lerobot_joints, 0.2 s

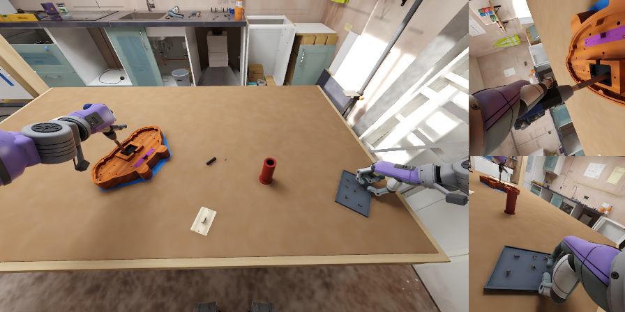R joints 71 82 -71 77 146 -45 -73, 447 -437 774, -2 24 -97, 82 57 12, 4, tips 18 33 107, 18 60 108, 6 43 74, -10 40 66. L joints 128 76 -123 106 -9 -40 31, 609 451 935, 60 72 -34, -77 64 1, 0, tips 65 -96 79, 22 -41 83, 5 -37 76, -11 -30 62. Torso joints 380. Base. Head 0 50. Camera 179 0 1254, 64 0 -77, 0 -100 0
{"right_j1.pos": 71.3, "right_j2.pos": 81.7, "right_j3.pos": -71.1, "right_j4.pos": 76.7, "right_j5.pos": 145.7, "right_j6.pos": -44.7, "right_j7.pos": -73.4, "right_grip.pos": 4, "right_thumb_x.pos": 17.7, "right_thumb_y.pos": 33.3, "right_thumb_z.pos": 106.6, "right_index_x.pos": 18.3, "right_index_y.pos": 60.5, "right_index_z.pos": 107.6, "right_middle_x.pos": 6.0, "right_middle_y.pos": 43.2, "right_middle_z.pos": 74.2, "right_ring_x.pos": -9.8, "right_ring_y.pos": 40.1, "right_ring_z.pos": 65.9, "left_j1.pos": 127.7, "left_j2.pos": 75.9, "left_j3.pos": -122.5, "left_j4.pos": 105.9, "left_j5.pos": -9.5, "left_j6.pos": -40.2, "left_j7.pos": 31.1, "left_grip.pos": 0, "left_thumb_x.pos": 64.6, "left_thumb_y.pos": -96.1, "left_thumb_z.pos": 78.7, "left_index_x.pos": 21.7, "left_index_y.pos": -40.8, "left_index_z.pos": 83.3, "left_middle_x.pos": 4.8, "left_middle_y.pos": -36.7, "left_middle_z.pos": 75.9, "left_ring_x.pos": -11.0, "left_ring_y.pos": -30.1, "left_ring_z.pos": 62.0, "t1.pos": 379.7, "forward.pos": 0.0, "left.pos": 0.0, "turn_left.pos": 0.0, "pan.pos": 0.0, "tilt.pos": 49.9}

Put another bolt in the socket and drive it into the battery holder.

{"right_j1.pos": 75.5, "right_j2.pos": 78.8, "right_j3.pos": -73.5, "right_j4.pos": 71.8, "right_j5.pos": 144.2, "right_j6.pos": -52.3, "right_j7.pos": -79.6, "right_grip.pos": 4, "right_thumb_x.pos": 17.7, "right_thumb_y.pos": 32.6, "right_thumb_z.pos": 107.2, "right_index_x.pos": 18.2, "right_index_y.pos": 60.3, "right_index_z.pos": 107.5, "right_middle_x.pos": 5.8, "right_middle_y.pos": 43.6, "right_middle_z.pos": 73.8, "right_ring_x.pos": -9.9, "right_ring_y.pos": 40.1, "right_ring_z.pos": 65.8, "left_j1.pos": 127.6, "left_j2.pos": 75.8, "left_j3.pos": -122.6, "left_j4.pos": 105.8, "left_j5.pos": -9.3, "left_j6.pos": -40.1, "left_j7.pos": 31.2, "left_grip.pos": 0, "left_thumb_x.pos": 64.2, "left_thumb_y.pos": -96.1, "left_thumb_z.pos": 80.1, "left_index_x.pos": 22.0, "left_index_y.pos": -40.2, "left_index_z.pos": 78.5, "left_middle_x.pos": 4.8, "left_middle_y.pos": -38.2, "left_middle_z.pos": 71.5, "left_ring_x.pos": -11.2, "left_ring_y.pos": -33.3, "left_ring_z.pos": 57.4, "t1.pos": 381.2, "forward.pos": 0.0, "left.pos": 0.0, "turn_left.pos": 0.0, "pan.pos": 0.0, "tilt.pos": 49.9}
